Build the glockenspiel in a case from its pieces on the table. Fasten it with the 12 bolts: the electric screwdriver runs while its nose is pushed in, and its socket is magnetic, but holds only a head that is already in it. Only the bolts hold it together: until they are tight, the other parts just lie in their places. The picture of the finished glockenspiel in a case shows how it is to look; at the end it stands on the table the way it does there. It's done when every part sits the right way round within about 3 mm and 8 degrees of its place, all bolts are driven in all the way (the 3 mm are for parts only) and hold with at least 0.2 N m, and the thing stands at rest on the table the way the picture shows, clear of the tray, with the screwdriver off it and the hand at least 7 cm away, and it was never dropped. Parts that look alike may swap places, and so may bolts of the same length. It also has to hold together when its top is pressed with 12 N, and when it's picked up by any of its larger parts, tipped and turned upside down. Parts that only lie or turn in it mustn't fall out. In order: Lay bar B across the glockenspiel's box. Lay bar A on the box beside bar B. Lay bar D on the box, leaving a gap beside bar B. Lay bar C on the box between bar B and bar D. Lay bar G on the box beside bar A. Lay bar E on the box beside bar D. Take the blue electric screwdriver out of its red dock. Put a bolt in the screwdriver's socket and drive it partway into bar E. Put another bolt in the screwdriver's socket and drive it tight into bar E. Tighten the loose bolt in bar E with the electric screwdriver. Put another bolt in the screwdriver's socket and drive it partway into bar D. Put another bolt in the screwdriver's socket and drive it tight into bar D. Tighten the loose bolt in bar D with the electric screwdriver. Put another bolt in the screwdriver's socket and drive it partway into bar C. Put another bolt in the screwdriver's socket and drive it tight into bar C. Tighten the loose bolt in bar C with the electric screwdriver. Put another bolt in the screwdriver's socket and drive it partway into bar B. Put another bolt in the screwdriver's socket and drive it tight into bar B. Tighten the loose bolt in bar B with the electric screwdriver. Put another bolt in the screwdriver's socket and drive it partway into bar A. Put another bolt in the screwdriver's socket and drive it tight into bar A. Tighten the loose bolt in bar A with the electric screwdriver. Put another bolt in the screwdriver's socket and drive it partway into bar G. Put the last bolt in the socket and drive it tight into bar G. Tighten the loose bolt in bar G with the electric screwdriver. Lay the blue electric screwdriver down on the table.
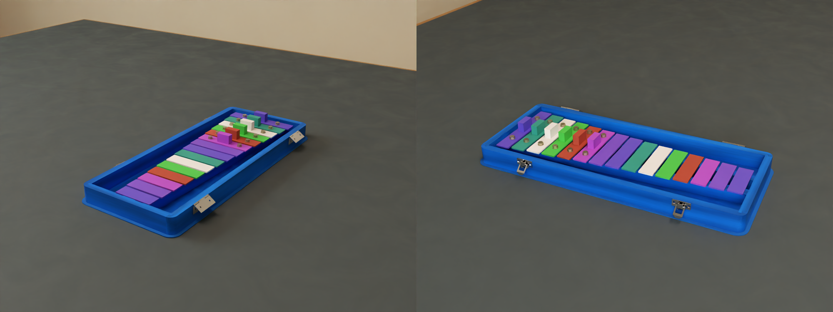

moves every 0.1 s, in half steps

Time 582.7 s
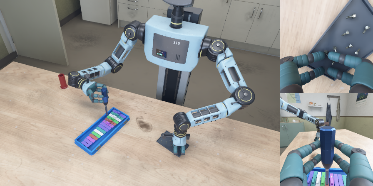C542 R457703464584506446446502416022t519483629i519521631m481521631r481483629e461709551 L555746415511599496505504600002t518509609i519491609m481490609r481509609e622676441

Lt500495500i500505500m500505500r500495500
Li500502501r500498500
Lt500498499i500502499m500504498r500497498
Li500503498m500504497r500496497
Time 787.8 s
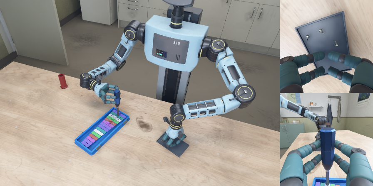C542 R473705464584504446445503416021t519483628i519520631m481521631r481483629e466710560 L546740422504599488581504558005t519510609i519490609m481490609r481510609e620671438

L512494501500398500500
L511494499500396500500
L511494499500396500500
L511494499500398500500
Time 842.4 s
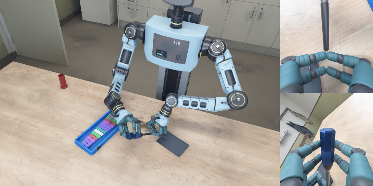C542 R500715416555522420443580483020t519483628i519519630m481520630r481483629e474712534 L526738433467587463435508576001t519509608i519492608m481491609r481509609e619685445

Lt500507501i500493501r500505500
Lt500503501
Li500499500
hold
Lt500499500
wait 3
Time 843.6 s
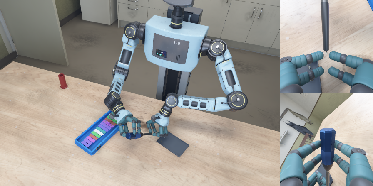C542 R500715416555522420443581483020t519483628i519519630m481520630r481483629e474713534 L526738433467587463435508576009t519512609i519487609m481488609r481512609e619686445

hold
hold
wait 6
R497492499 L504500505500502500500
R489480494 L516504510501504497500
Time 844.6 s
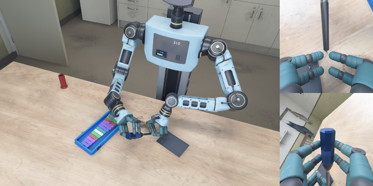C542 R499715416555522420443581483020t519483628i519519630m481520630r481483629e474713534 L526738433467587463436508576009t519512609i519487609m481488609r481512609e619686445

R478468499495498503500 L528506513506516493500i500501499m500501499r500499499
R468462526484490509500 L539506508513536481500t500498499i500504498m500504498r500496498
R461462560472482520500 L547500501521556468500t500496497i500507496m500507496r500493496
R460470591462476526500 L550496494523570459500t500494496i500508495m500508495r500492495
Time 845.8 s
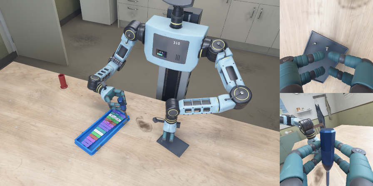C542 R480704456577505436437525426020t519483628i519519630m481520630r481483629e467711561 L543740430508599493528505596005t519510609i519490609m481490609r481510609e616672437

R472500597462474526500m500463478
R482520566474482516500i500463478
R492530535
R500524513495494503500
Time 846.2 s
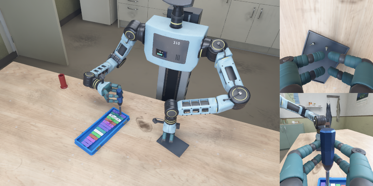C542 R476707468583504444444504417020t519483628i519519630m481520630r481483629e467709566 L543741430510599492530504595005t519510609i519490609m481490609r481510609e615672437

hold
hold
hold
hold
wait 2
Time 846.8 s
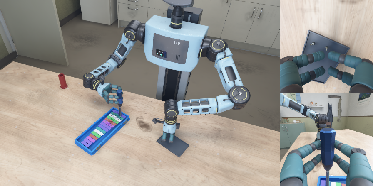C542 R476708468584504445445503416020t519483628i519519630m481520630r481483629e467709566 L543741430510599492530504595005t519510609i519490609m481490609r481510609e615672437

hold
hold
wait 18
R501500502i500462477 L501500502
R500506500 L503506501
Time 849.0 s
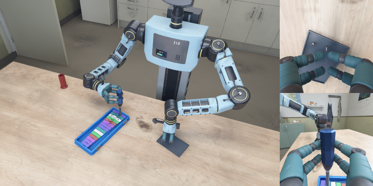C542 R476708468584504445445503416020t519483628i519519630m481520630r481483629e467709566 L543741430510599492530504595005t519510609i519490609m481490609r481510609e615672437

R501510497 L503512501
R501510497 L503512501
hold
R501500502
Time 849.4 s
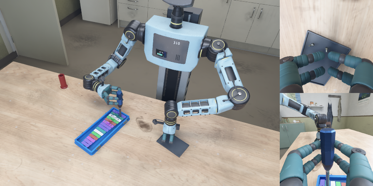C542 R476710468584504445445504416020t519483628i519519630m481520630r481483629e467710566 L543743430510599492530504595005t519510609i519490609m481490609r481510609e615673437

hold
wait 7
R503500501
hold
R503502501
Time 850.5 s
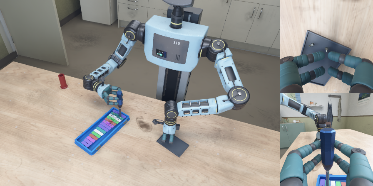C542 R476710468584504445445504416020t519483628i519519630m481520630r481483629e467710566 L543743430510599492530504595005t519510609i519490609m481490609r481510609e615673437

R501502502
hold
R501500502
R501500502
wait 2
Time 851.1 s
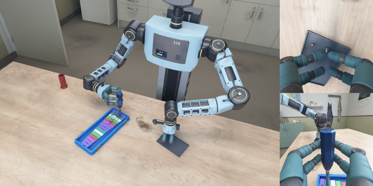C542 R476711468584504445445504416020t519483628i519519630m481520630r481483629e467710566 L543743430510599492530504595005t519510609i519490609m481490609r481510609e615673437

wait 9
R503500503
R503502503
R503504501
R501504502
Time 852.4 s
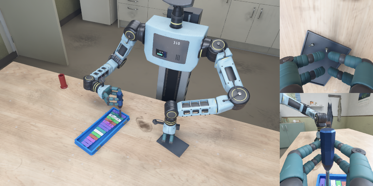C542 R476712468584504445445503416020t519483628i519519630m481520630r481483629e467710566 L543743430510599492530504595005t519510609i519490609m481490609r481510609e615673437

R501504502
hold
R503504501
R503506501
R501508502
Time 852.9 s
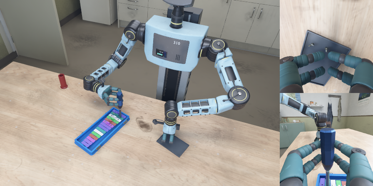C542 R476712468584504445445503416020t519483628i519519630m481520630r481483629e467710566 L543743430510599492530504595005t519510609i519490609m481490609r481510609e615673437

hold
R501506502
hold
R503506501
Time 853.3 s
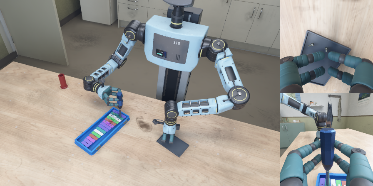C542 R476713468584504445445503416020t519483628i519519630m481520630r481483629e468710565 L543743430510599492530504595005t519510609i519490609m481490609r481510609e615673437

hold
R501506502
R501506502
hold
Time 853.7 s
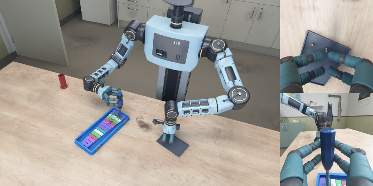C542 R476713468584504445445503416020t519483628i519519630m481520630r481483629e468710565 L543743430510599492530504595005t519510609i519490609m481490609r481510609e615673437

hold
hold
R502506499
hold
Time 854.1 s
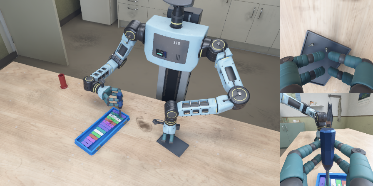C542 R476713468584504445445503416020t519483628i519519630m481520630r481483629e468710565 L543743430510599492530504595005t519510609i519490609m481490609r481510609e615673437

R501506502
R501506502
hold
hold
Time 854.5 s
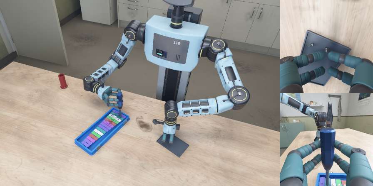C542 R476713468584504445445503416020t519483628i519519630m481520630r481483629e468710565 L543743430510599492530504595005t519510609i519490609m481490609r481510609e615673437

R501506502
hold
R501506502
hold
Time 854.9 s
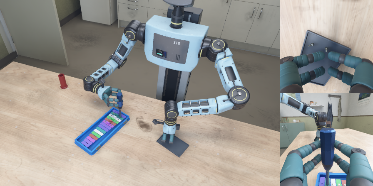C542 R476714468584504445445503416020t519483628i519519630m481520630r481483629e468710565 L543743430510599492530504595005t519510609i519490609m481490609r481510609e615673437

R503508501
hold
hold
hold
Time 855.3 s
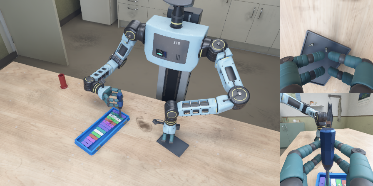C542 R476714468584504445445503416020t519483628i519519630m481520630r481483629e468710565 L543743430510599492530504595005t519510609i519490609m481490609r481510609e615673437

R500508500
hold
hold
hold
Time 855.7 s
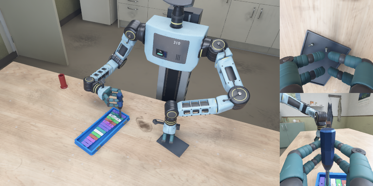C542 R476714468584504445445503416020t519483628i519519630m481520630r481483629e468710565 L543743430510599492530504595005t519510609i519490609m481490609r481510609e615673437

hold
hold
hold
hold
